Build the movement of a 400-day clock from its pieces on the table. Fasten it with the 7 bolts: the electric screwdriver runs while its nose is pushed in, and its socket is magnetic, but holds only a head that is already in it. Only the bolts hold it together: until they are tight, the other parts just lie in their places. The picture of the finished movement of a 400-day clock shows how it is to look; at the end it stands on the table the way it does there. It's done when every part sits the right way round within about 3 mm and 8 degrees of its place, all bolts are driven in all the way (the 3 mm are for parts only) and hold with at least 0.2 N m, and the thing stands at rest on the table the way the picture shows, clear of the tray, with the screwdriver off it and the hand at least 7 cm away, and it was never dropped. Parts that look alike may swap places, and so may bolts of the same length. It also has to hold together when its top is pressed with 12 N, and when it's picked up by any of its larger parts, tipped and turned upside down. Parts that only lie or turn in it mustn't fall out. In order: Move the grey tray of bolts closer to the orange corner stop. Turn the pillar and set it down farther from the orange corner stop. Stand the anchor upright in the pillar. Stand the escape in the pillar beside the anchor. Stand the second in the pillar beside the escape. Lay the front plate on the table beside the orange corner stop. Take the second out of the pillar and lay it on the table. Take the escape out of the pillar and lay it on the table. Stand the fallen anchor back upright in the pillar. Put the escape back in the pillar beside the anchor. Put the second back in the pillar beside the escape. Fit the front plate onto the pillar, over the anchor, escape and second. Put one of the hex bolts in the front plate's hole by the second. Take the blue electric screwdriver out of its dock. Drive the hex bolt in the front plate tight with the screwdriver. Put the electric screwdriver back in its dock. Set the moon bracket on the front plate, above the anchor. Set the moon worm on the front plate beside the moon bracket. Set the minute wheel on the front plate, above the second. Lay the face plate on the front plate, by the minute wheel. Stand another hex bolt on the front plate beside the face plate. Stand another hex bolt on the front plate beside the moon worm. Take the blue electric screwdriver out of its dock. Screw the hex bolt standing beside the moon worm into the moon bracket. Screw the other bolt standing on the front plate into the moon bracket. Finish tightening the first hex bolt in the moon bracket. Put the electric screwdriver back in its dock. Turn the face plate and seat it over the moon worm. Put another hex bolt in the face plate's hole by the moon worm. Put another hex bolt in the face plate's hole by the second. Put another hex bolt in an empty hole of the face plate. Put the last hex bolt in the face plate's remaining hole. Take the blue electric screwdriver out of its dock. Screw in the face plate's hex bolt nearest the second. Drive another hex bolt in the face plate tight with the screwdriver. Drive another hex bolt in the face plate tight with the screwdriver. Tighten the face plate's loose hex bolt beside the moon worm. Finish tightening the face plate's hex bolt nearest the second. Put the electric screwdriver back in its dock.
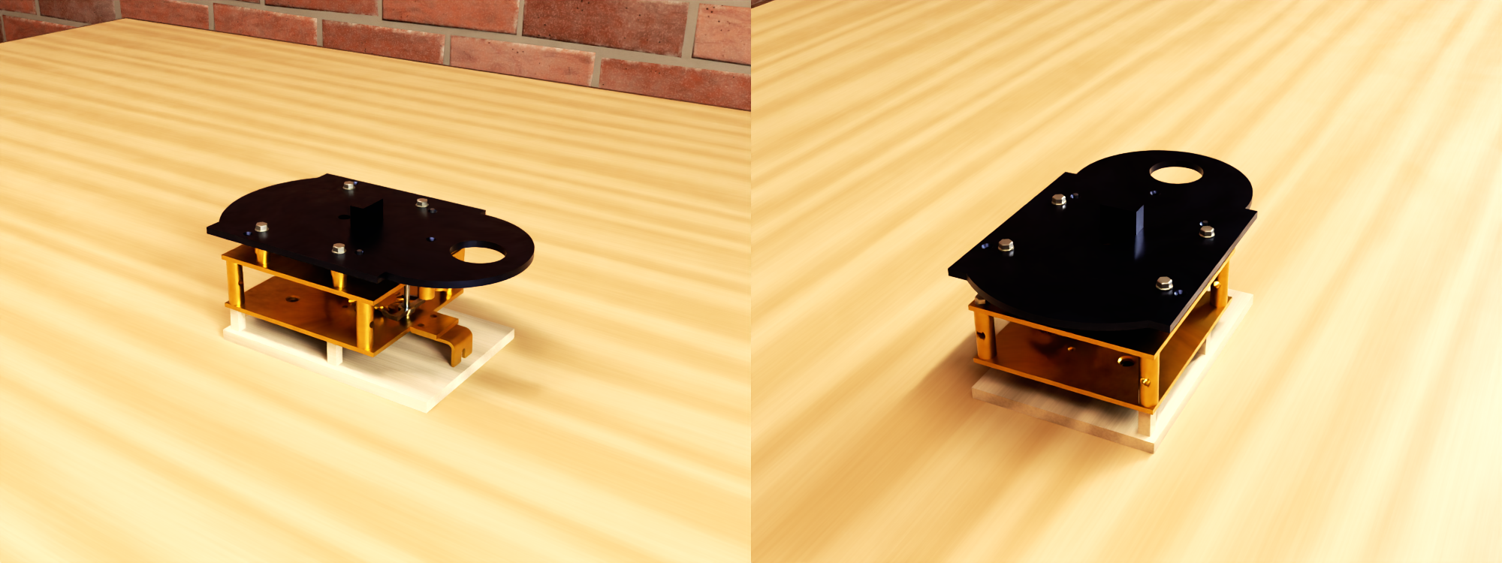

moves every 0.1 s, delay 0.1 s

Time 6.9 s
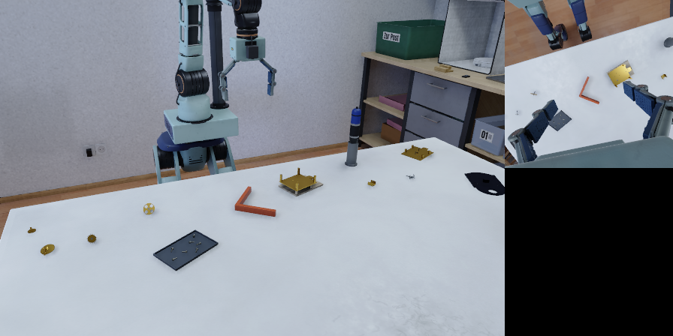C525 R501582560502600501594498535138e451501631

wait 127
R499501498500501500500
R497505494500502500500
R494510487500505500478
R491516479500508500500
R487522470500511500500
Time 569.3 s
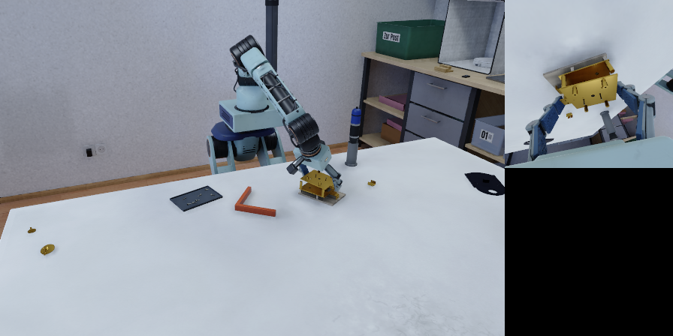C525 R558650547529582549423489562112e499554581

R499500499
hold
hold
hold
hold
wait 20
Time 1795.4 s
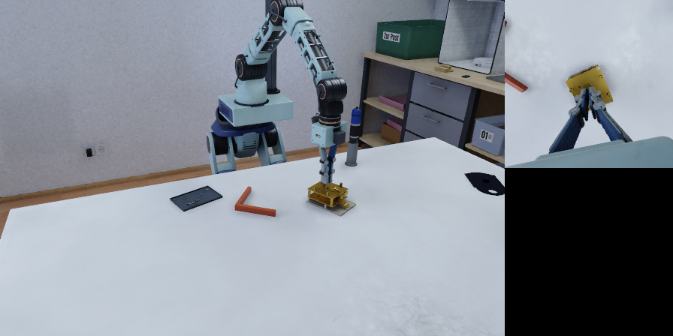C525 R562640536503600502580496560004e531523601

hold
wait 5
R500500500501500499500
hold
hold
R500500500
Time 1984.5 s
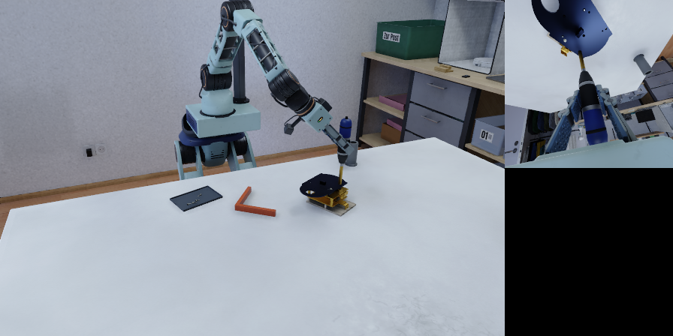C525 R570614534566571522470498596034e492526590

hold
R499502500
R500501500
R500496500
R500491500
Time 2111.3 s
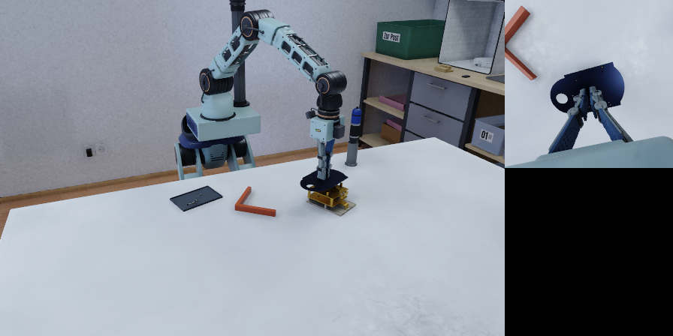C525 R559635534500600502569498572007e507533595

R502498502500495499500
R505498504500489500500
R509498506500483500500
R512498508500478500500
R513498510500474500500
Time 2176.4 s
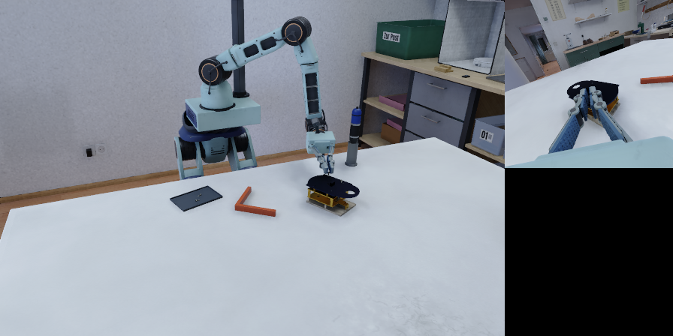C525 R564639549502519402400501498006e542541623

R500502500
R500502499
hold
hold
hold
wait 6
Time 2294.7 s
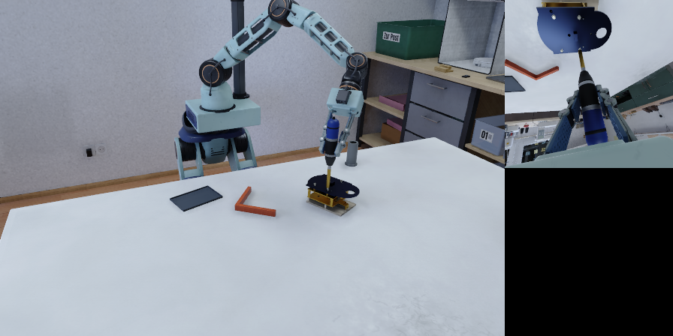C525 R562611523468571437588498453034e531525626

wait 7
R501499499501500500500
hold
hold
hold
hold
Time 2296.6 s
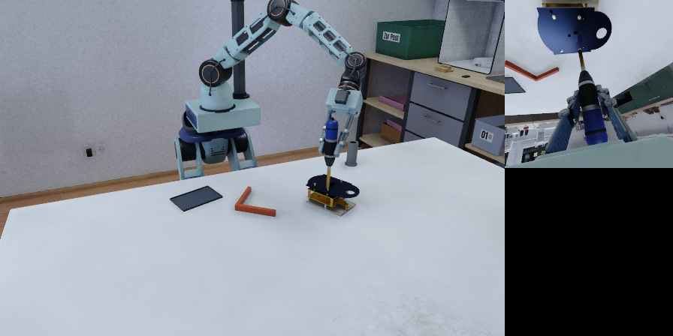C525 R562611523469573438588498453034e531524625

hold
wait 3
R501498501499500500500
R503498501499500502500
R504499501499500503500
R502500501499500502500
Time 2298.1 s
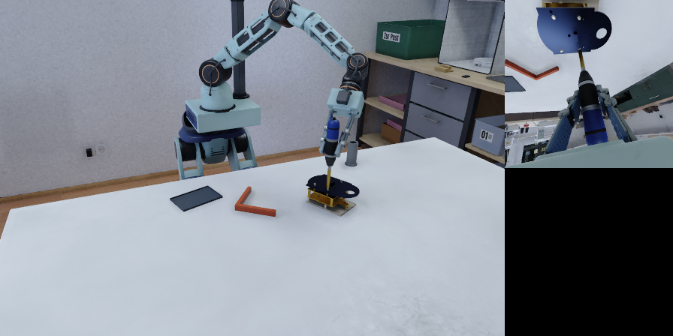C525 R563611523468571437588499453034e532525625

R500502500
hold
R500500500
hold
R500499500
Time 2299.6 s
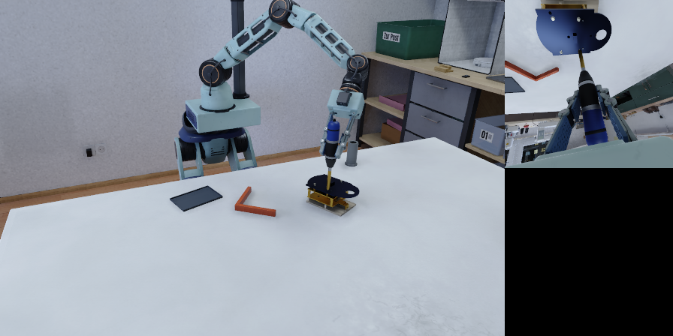C525 R563612523468571438588499453034e532526625

hold
hold
hold
hold
hold
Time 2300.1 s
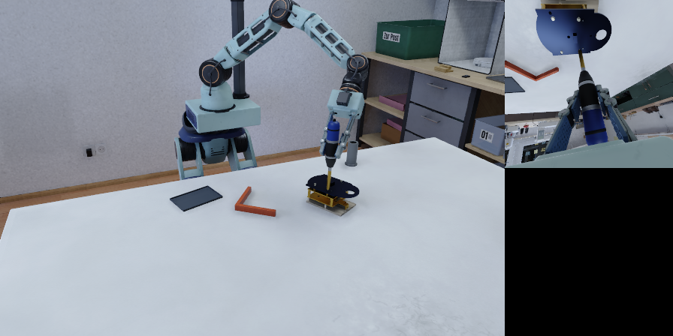C525 R563612523468571437588499453034e532526625

hold
hold
hold
hold
hold
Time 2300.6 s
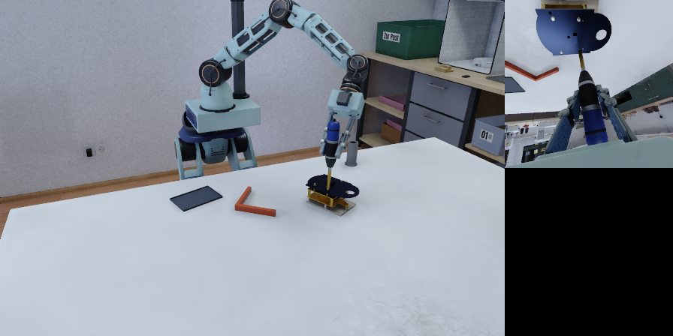C525 R563612523468571437588499453034e532526625

hold
hold
R500499500
R501499500
hold
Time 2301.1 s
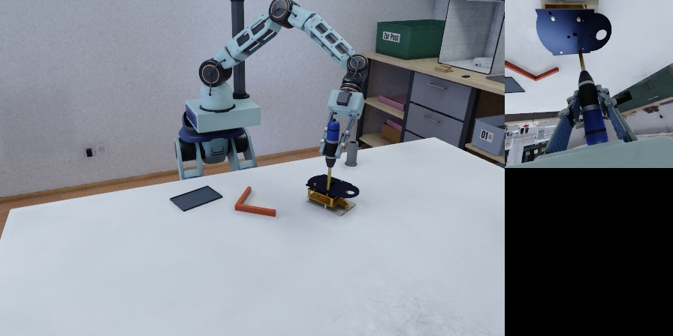C525 R563612523468571437588499453034e532526625

R500499501
hold
R499499501
hold
R498499500
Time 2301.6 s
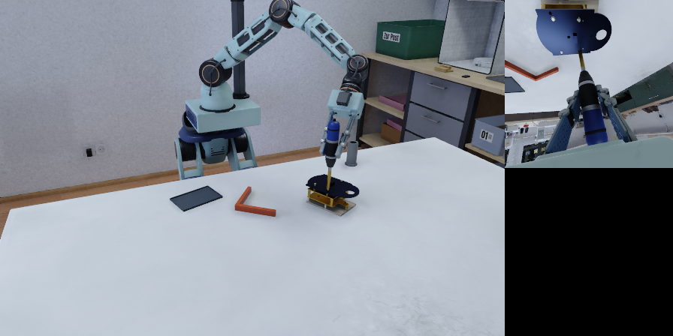C525 R563612523468571437588499453034e532526626

R498500500
hold
R499500499
hold
R500500499
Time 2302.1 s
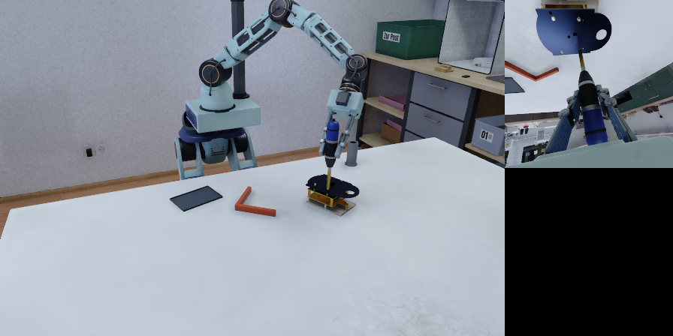C525 R562612523468571437588498453034e532526625

hold
R501500499
hold
R501500500
R500500501
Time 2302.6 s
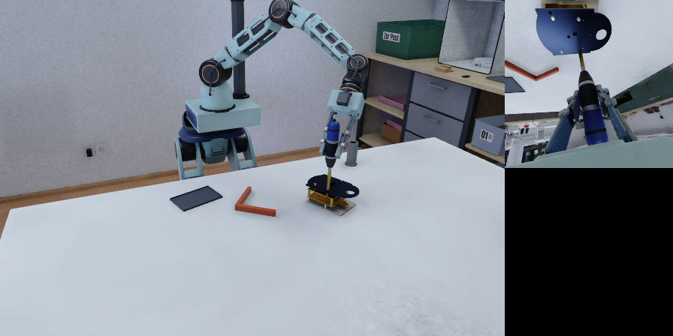C525 R563612523468571438588499453034e532526625

hold
hold
hold
hold
Re507504507
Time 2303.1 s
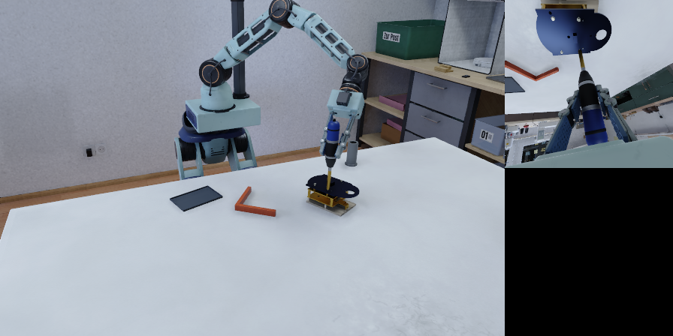C525 R563612523468571437588499453034e532526625

hold
hold
R500502500
R499503500
R500504500
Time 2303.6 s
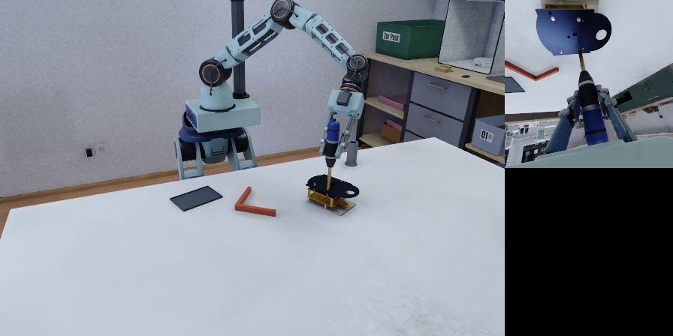C525 R563612523468571437588499453034e534527627

R500504500
hold
hold
R499504500
hold
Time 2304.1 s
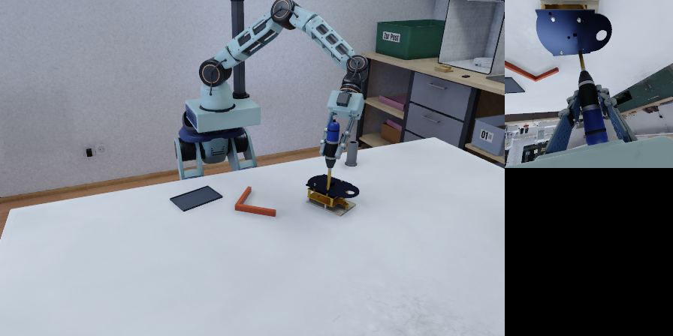C525 R563613523468571437588499453034e534527627

R500504500
R500504500
R500505500
hold
hold
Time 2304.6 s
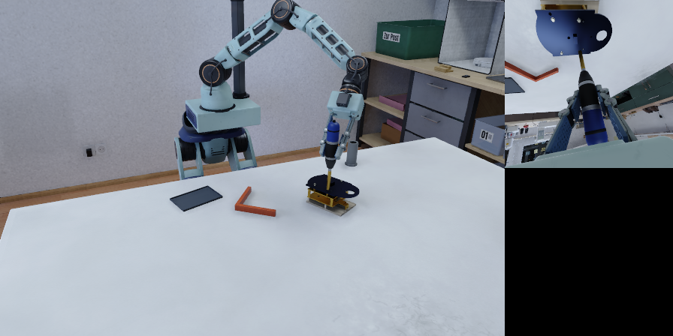C525 R563613523468571437588499453034e534527627

hold
hold
hold
Re503503502
hold
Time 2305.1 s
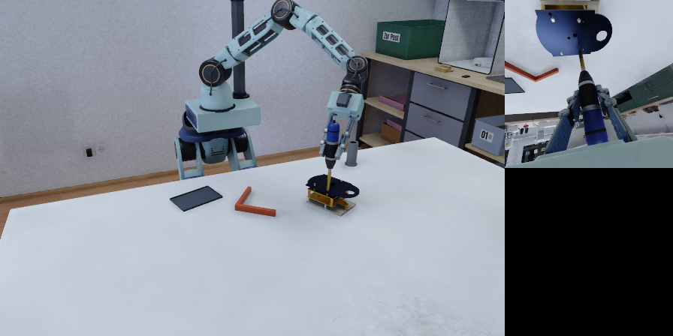C525 R563613523468571437588499453034e534527627

hold
hold
hold
hold
hold
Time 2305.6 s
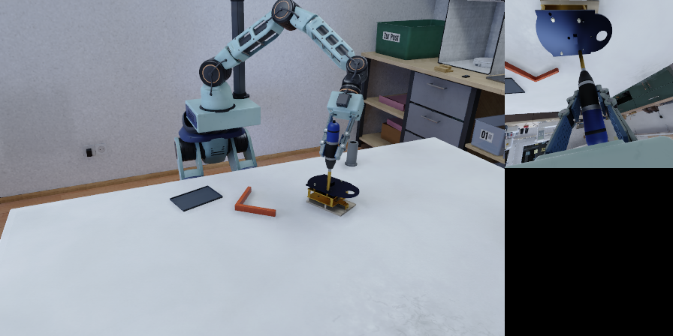C525 R563613523468571437588499453034e535528628

hold
hold
hold
hold
hold
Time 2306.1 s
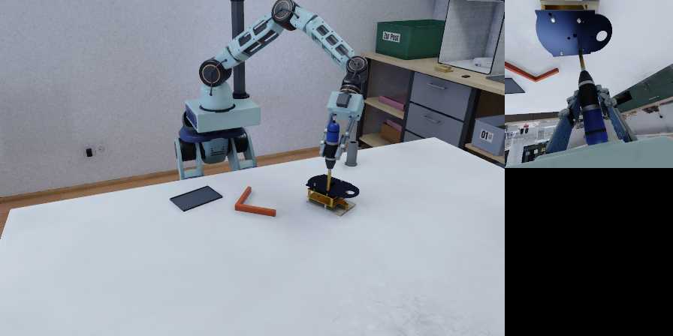C525 R563613523468571437588499453034e535528628

hold
hold
hold
hold
hold
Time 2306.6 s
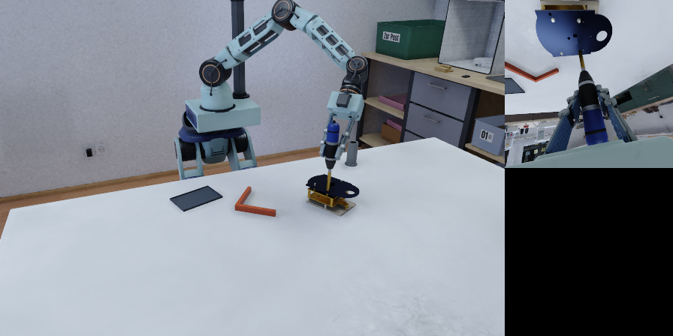C525 R563614523468571437588499453034e535528628

hold
hold
hold
hold
hold
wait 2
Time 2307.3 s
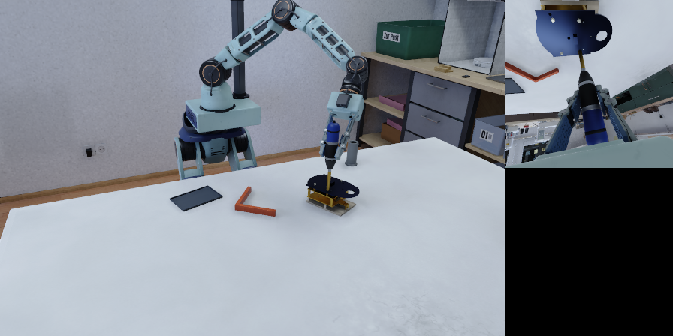C525 R563614523468571437588499453034e535528628

hold
hold
hold
hold
hold
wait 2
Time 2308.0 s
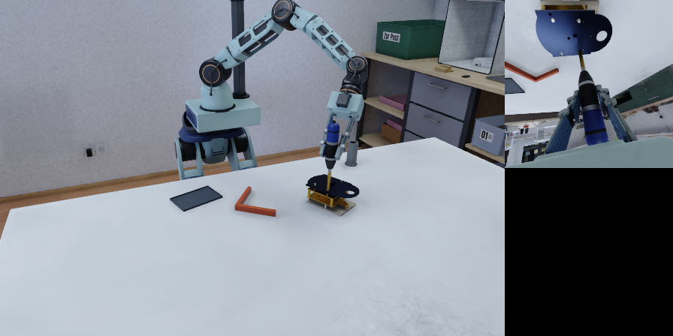C525 R563614523468571437588499453034e535528628

hold
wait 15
R500503500
R500505500
R500506500
R500506500
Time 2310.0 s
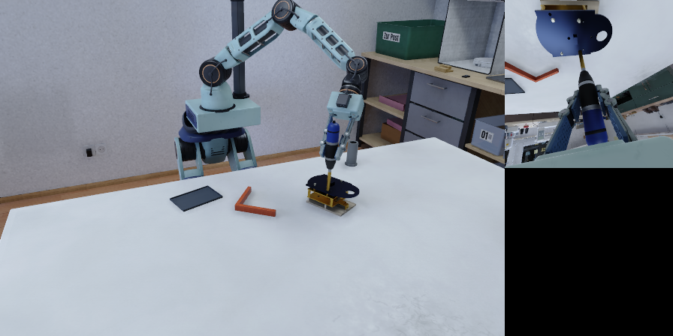C525 R563614523468571437588499453034e535528628

R500506500
R500506500
R500507500
hold
R500507500
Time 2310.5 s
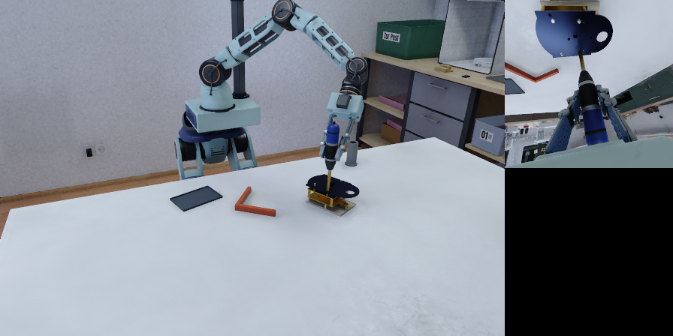C525 R563614523468571437588499453034e535528627

hold
R500508500
hold
hold
hold
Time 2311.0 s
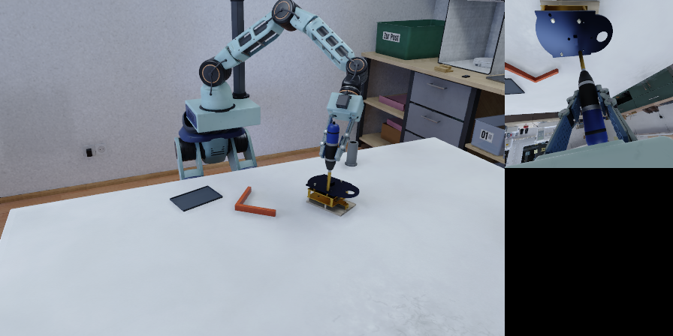C525 R563614523468571437588499453034e535528627

hold
hold
R500507500
hold
R500508500
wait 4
Re506506504
hold
R500504500
R500499500
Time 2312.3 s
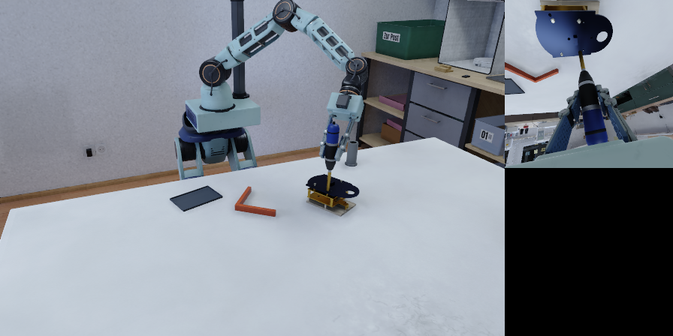C525 R563614523468571437588499453034e536529629

R499496500
R499496500
R500493500
R500489500
R500487500
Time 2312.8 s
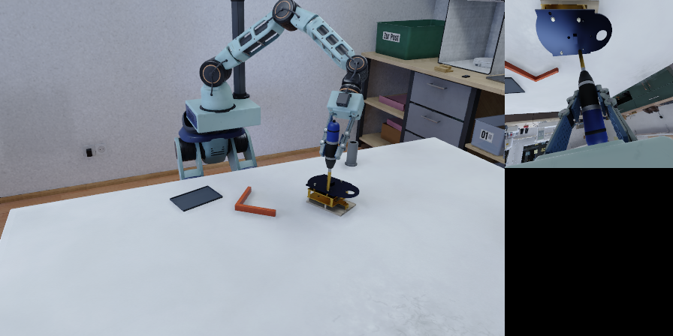C525 R563613523468571437588499453034e535528629

R500492500
hold
hold
hold
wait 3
R499498502
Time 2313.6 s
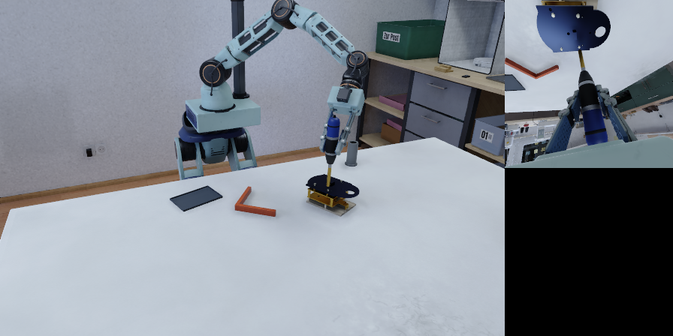C525 R563610523468571437588499453034e534527629

R496498504
R491497508
R487497512
R485496514
R484497515501500500500
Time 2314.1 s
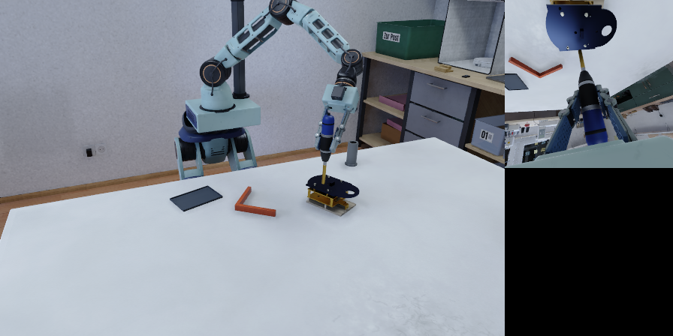C525 R558609527468571437588499453034e532523632

R488498512
R492498508
R496499504
R499499502
hold
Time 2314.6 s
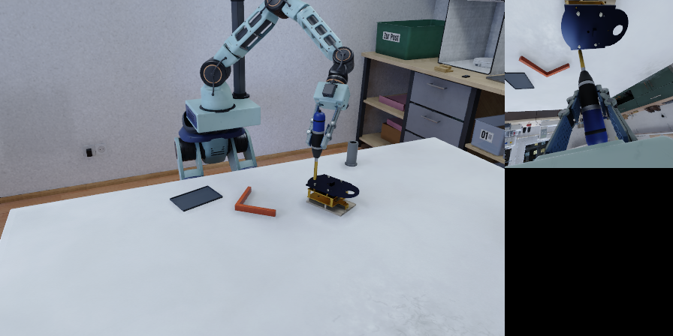C525 R553608531468571438588499453034e529519636

hold
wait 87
R500500500
R500501500
R500503500
R500505500
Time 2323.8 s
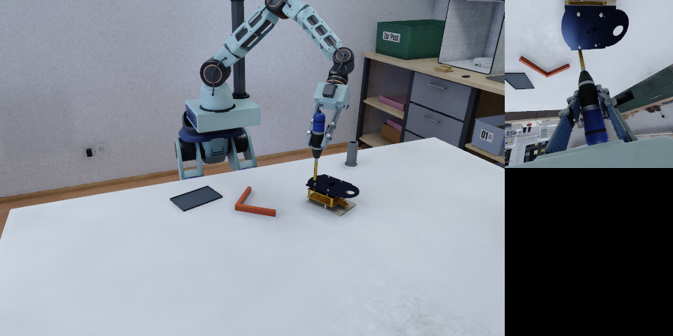C525 R554609531468571438588499453034e529519636

R500505500
R500503500
hold
hold
hold
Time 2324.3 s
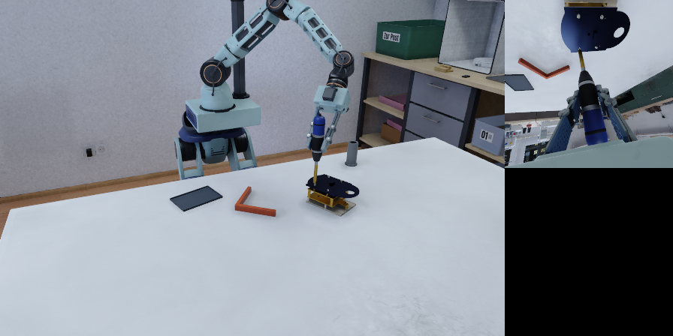C525 R554611531468571438588499453034e530520636

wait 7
R500501500
R500503500
hold
R500500500
hold
hold
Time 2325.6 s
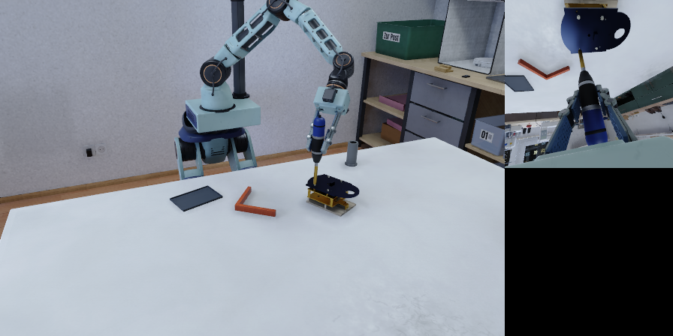C525 R554612531468572438588499453034e530520636

hold
R499499500
hold
hold
R500500500
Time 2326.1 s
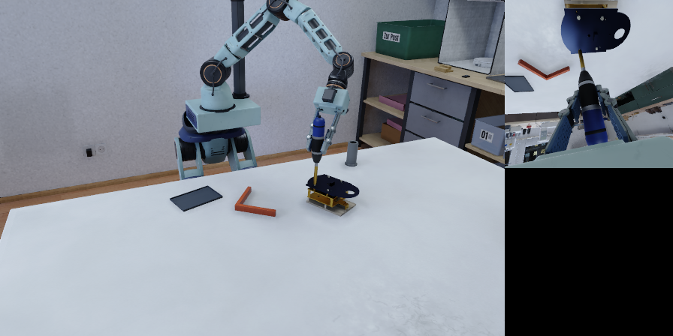C525 R554612531468572438588499453034e530520635

R500501500
R500501500
R499502500
hold
R500501500
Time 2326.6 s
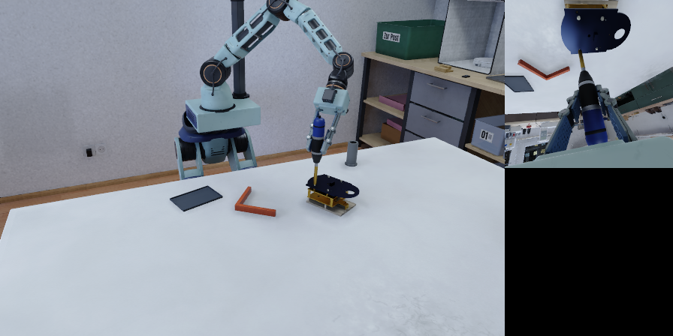C525 R554612531468572438588499453034e530520635

hold
hold
hold
R499500499
hold
hold
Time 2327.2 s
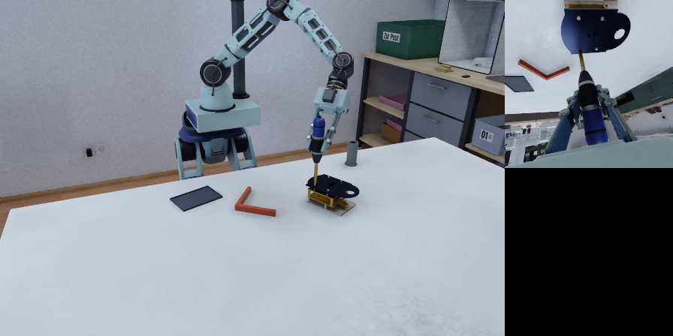C525 R554612531468572438588499453034e530520636

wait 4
R500501500
R500502500
R500503500
R500503499
R499503499
